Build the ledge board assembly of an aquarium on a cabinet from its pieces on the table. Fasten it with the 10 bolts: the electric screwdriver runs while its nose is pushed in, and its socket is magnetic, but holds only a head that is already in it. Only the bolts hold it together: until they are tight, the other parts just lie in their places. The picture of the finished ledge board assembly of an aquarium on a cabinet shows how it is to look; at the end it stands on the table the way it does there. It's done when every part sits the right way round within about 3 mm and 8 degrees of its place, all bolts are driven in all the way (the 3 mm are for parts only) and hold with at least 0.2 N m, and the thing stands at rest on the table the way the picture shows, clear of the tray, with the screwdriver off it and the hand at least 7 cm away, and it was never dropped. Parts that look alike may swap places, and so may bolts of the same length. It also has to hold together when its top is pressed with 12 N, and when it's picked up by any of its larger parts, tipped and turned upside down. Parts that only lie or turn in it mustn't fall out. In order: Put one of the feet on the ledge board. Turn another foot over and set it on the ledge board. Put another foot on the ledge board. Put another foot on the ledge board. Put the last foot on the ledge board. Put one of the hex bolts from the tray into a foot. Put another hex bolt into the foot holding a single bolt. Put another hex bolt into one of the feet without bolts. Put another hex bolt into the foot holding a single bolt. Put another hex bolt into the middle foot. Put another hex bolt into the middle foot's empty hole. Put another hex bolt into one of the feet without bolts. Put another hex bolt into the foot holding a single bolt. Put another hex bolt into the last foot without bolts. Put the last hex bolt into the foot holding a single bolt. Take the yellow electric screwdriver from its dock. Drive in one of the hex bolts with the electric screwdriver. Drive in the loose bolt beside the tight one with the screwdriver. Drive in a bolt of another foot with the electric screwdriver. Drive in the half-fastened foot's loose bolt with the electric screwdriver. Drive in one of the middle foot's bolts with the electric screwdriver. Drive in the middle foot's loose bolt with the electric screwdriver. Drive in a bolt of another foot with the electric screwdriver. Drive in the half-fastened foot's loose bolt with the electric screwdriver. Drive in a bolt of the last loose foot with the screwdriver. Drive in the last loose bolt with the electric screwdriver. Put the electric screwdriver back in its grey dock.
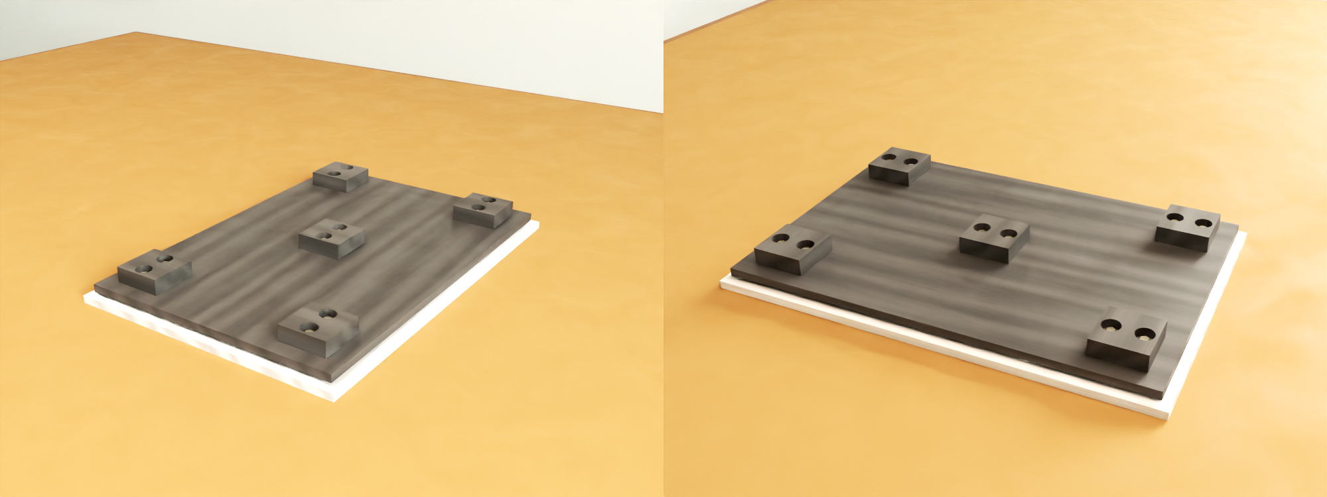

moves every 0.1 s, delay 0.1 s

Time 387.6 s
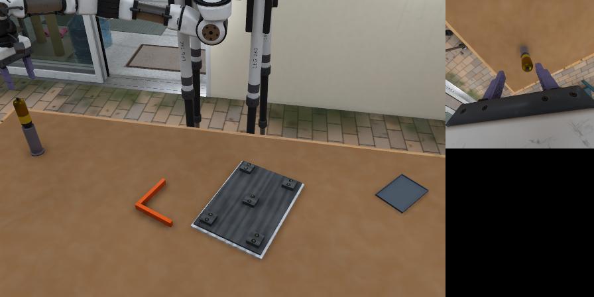C540 R346655509501600500451500413064e402618577

B503483500
B502487500
B501492500
B501496500
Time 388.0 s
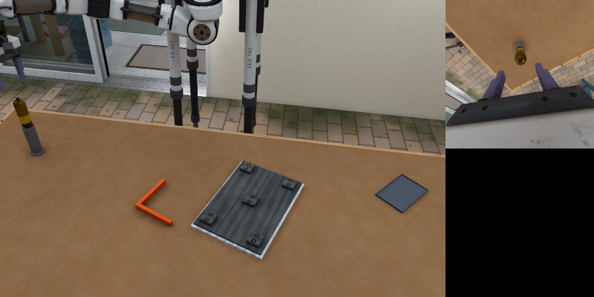C540 R339655509501600500451500413064e395618577

hold
hold
hold
hold
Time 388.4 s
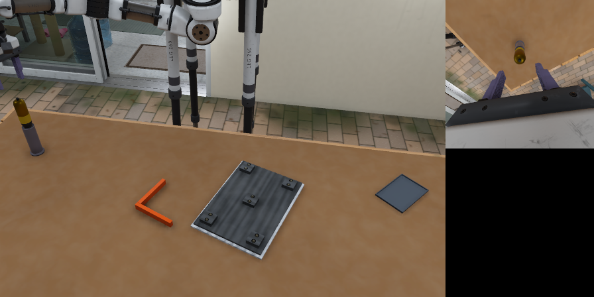C540 R339655509501600500451500413064e394618577

hold
hold
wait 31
R500501500500497500500
R501503500500494500500
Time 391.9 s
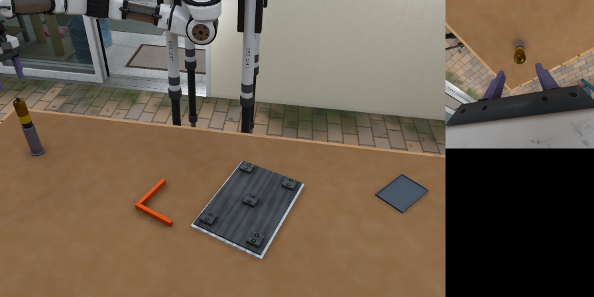C540 R339655509501600500451500413064e394618577

R501512499500490500500
R501523499500487501500
R500536500500490501500
R500544500
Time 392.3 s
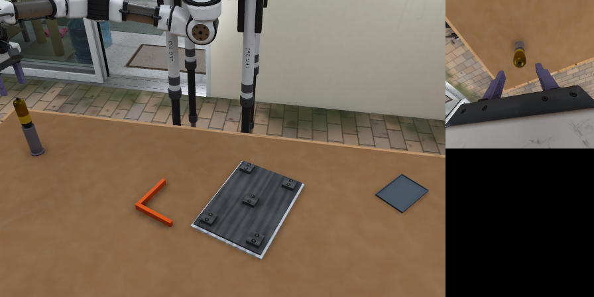C540 R339662509500600500465500406064e393621579

R500546500
R500542500
R500532500
R500523500
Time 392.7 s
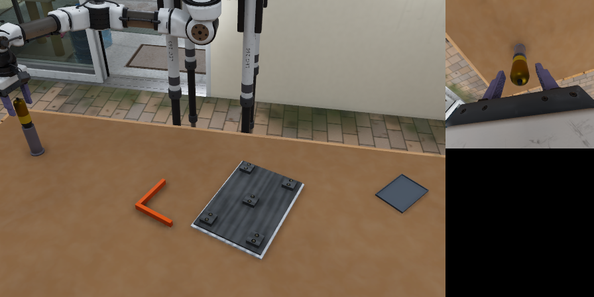C540 R339681509500600500466500406064e392630582

R500515500
R500510500
R500505500
R500502500
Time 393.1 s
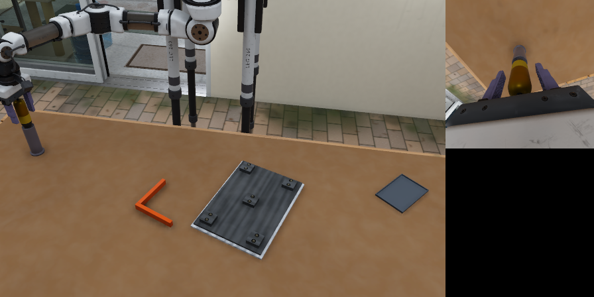C540 R339687509500600500466500406064e391634582

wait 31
R500500500500500500460
R500500500500500500460
R500500500500500500460
hold
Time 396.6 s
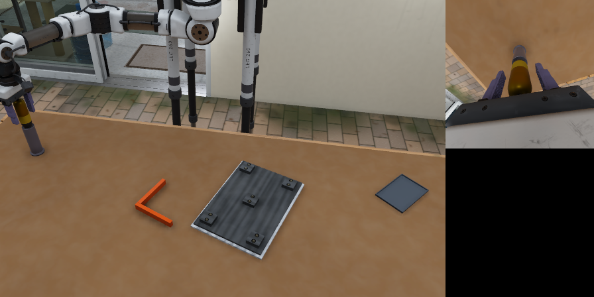C540 R339687509500600500466500406064e391634583

R500500500500500500460
R500500500500500500460
hold
hold
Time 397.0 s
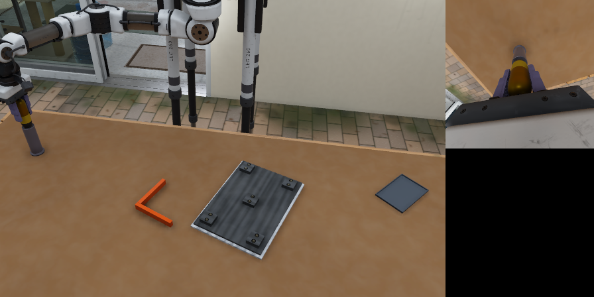C540 R339687509500600500466500406035e391634583

R500499500
R500492500
R500483500
R500469500
R500458500
R501449500
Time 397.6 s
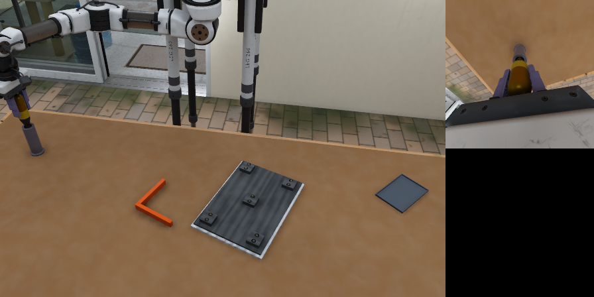C540 R339680509500600500466500406035e391631582

R504448499
R515459498
R529475495
R544489493e503490518
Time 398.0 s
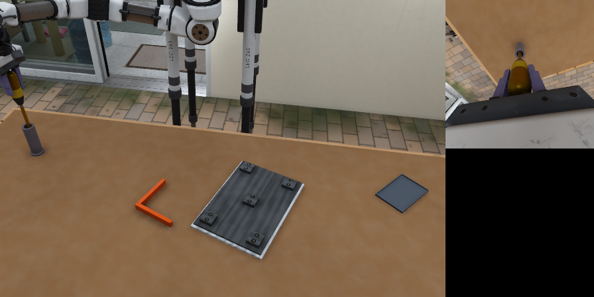C540 R342661508499600500466500406035e393621581

R552497492e504488519
R554501493
R555503493
R556503492
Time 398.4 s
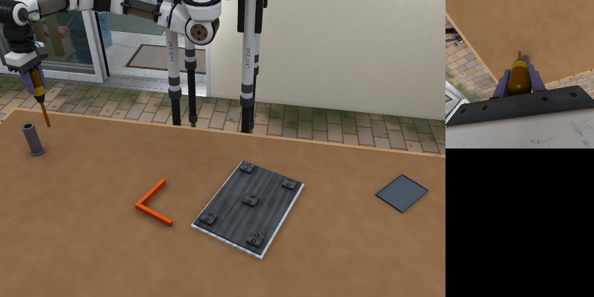C540 R362658505499600500466500406035e394616589

R556503492
R556503492
R556503492
R557503492500500499500
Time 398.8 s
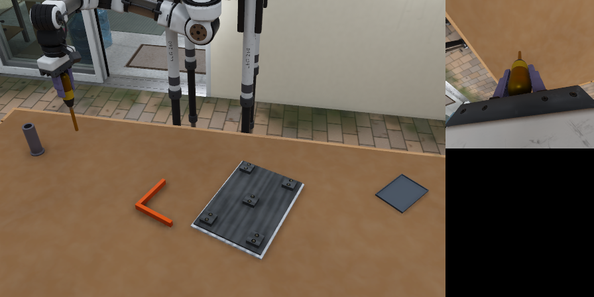C540 R385660502499600500466500406035e395615591

R557503491
R556503491
R556503491
R556503492e499498480
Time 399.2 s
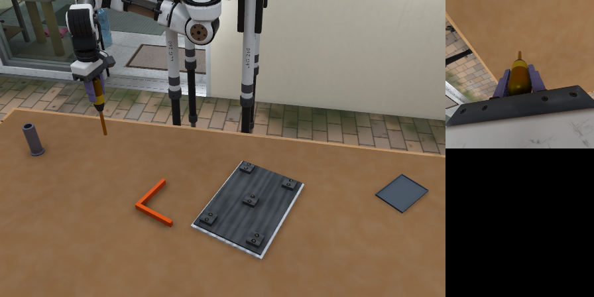C540 R409661499500600500466500406035e395613588

R556503492
R556503491
R556502491
R555502492
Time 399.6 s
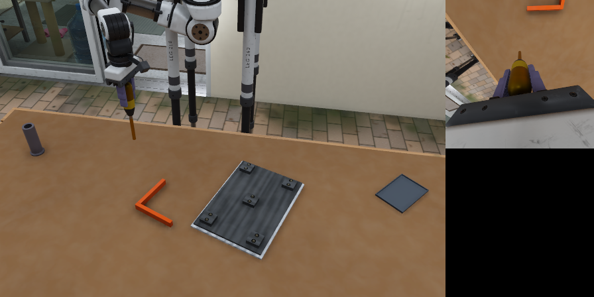C540 R433663496500600500466500406035e395611578

R555502492
R555502491
R555503491e511499457
R554504492
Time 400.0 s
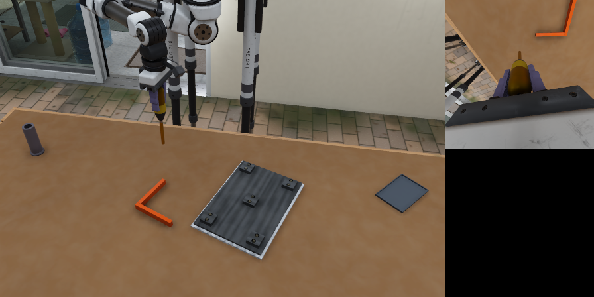C540 R456664493500600500466500406035e399607562

R554504493e516501454
R554503493e518509449
R555504493
R555504492
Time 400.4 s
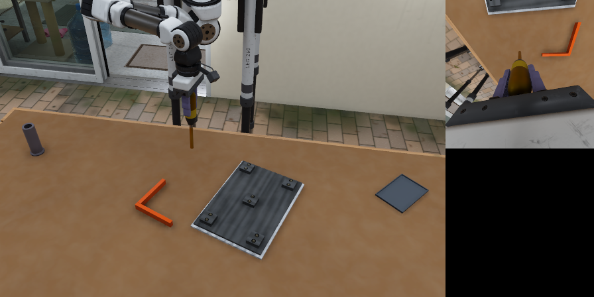C540 R480666490500600500466500406035e406608542

R555504491e533497456
R554504492
R552506493
R545506494
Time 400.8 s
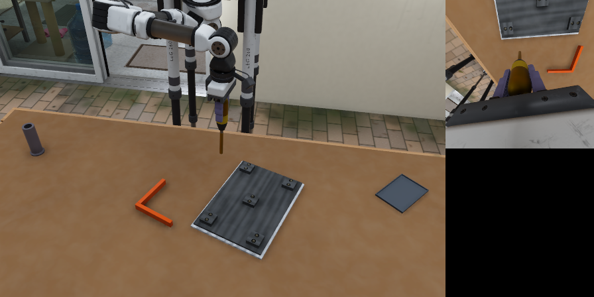C540 R503669487500600500466500406035e420608523

R537507495
R523507496
R512507498
R504506499
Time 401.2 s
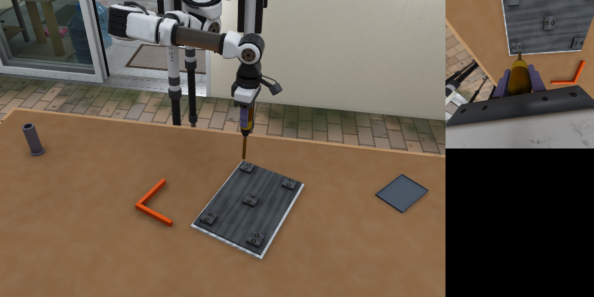C540 R519672484500600500466500406035e434608512

R501504500
R500503500
R500502500
hold
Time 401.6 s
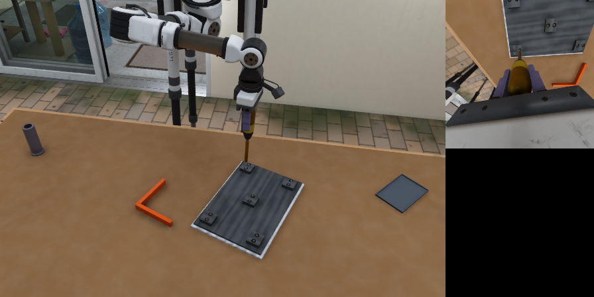C540 R520674484500600500466500406035e434609511

hold
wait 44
R500500500
R500503500
R501507500
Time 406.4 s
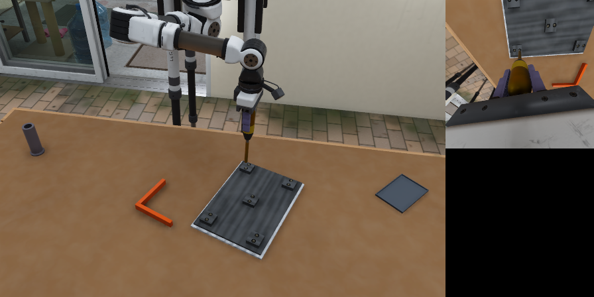C540 R520675484500600500466500406035e434609511

R501509500
R501509500
R500507500
R500505500
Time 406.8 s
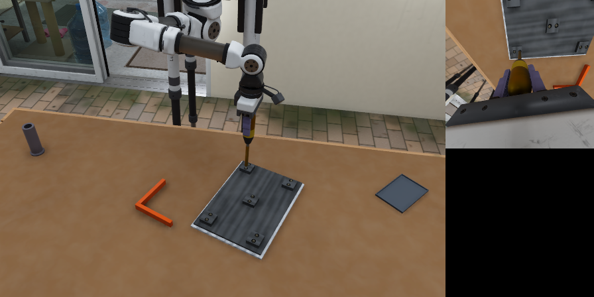C540 R521679484500600500466500406035e434610510

R500503500
R500501501
R500500501
R500500500
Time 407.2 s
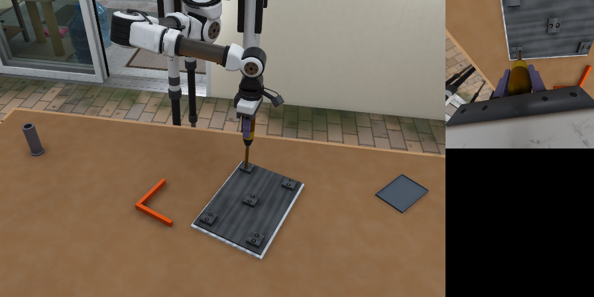C540 R520681484500600500466500406035e434611510

R500501500
R500501500
R500501499
hold
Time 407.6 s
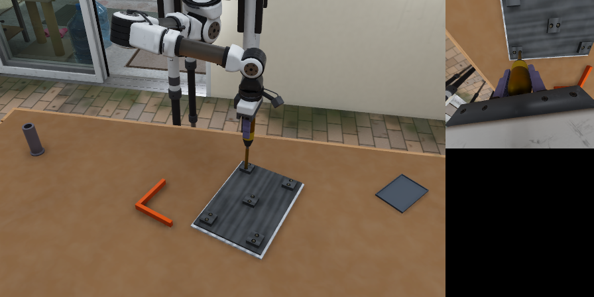C540 R520681484500600500466500406035e434612510

R500500499
hold
R500500499
hold
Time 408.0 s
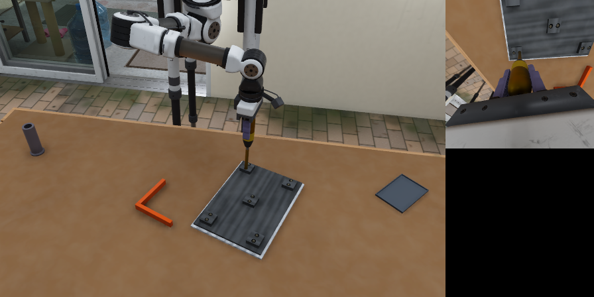C540 R521682484500600500466500406035e434612509

hold
hold
hold
hold
hold
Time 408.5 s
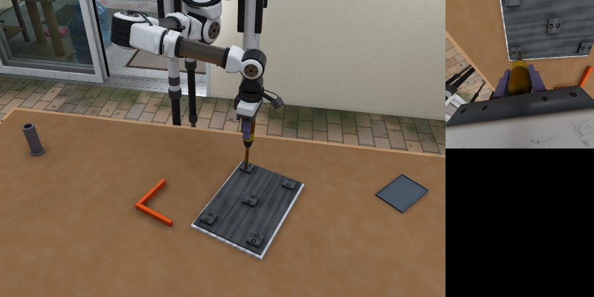C540 R521682484500600500466500406035e434612509

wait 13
R500501500
R501502500
R501504499
R500505499
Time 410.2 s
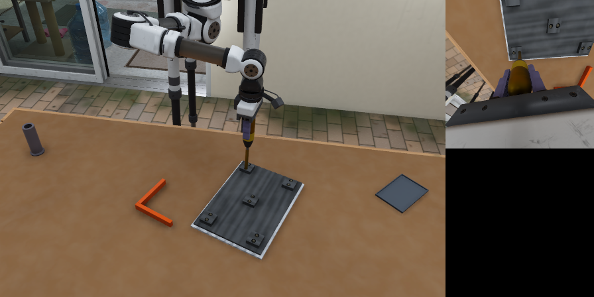C540 R521682484500600500466500406035e434612509

R500506500
R500506500
R500506500
hold
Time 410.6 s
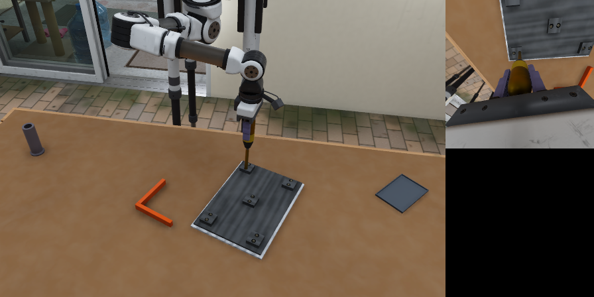C540 R521683484500600500466500406035e435612509

hold
hold
hold
hold
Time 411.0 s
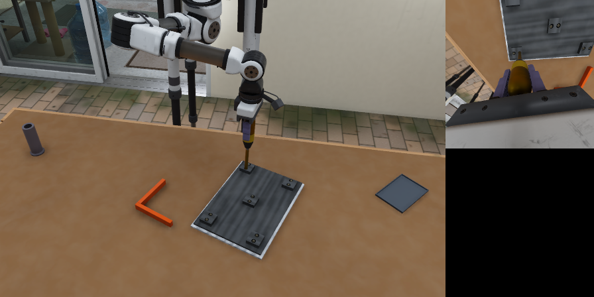C540 R521683484500600500466500406035e435612509

hold
hold
hold
hold
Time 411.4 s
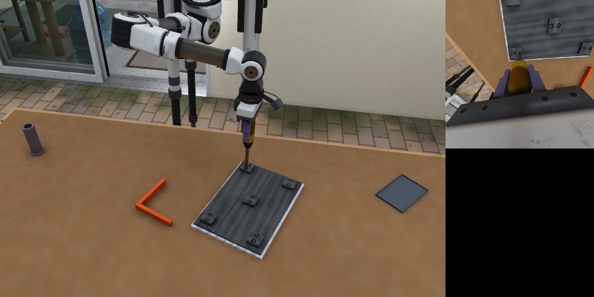C540 R521683484500600500466500406035e435613509

hold
R500505500
hold
hold
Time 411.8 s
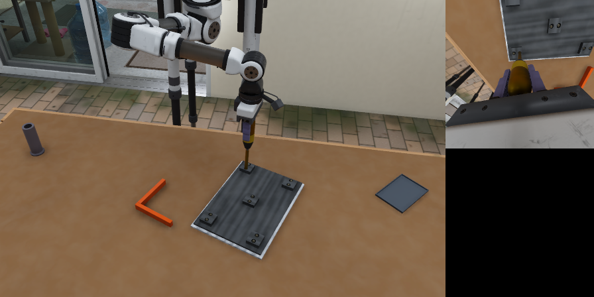C540 R521683484500600500466500406035e435613509

hold
R500505500
hold
hold
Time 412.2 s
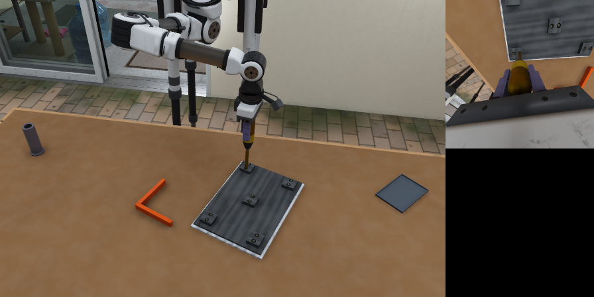C540 R521683484500600500466500406035e435613509

R500505500
hold
hold
hold
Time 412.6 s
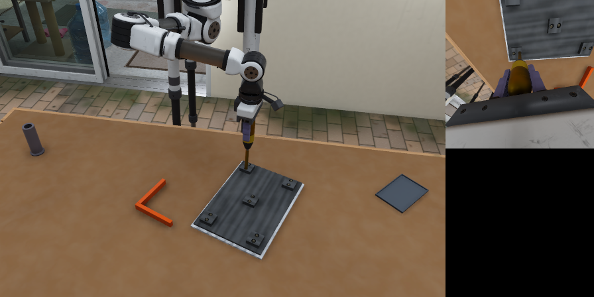C540 R521683484500600500466500406035e434613509

R500505500
hold
hold
R500505500
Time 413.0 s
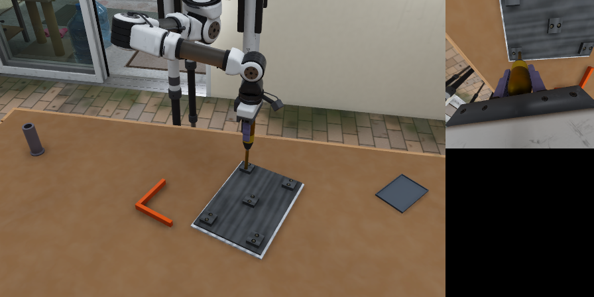C540 R521684484500600500466500406035e434613509

hold
hold
hold
R500505500
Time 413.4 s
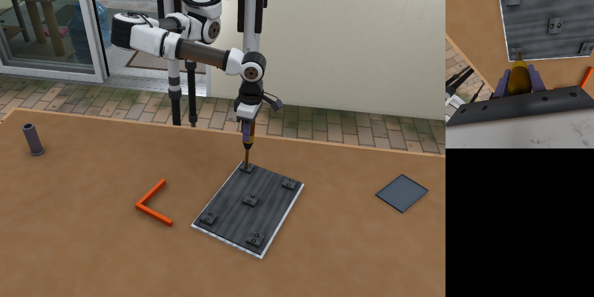C540 R521684484500600500466500406035e434613509

hold
hold
hold
hold
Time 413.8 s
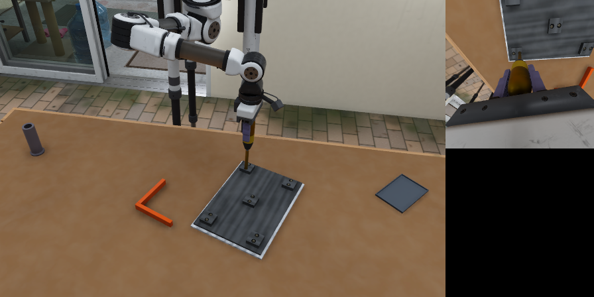C540 R521684484500600500467500406035e434613509

R500503500500499500500
R500500500500496500500
R500497500500496500500
R500494500
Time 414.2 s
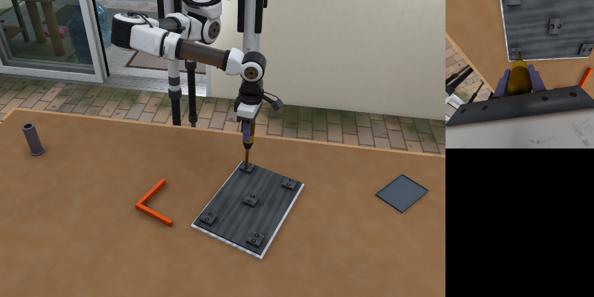C540 R521683484500600500469500405035e434613509

R500495500
hold
R500497501
hold
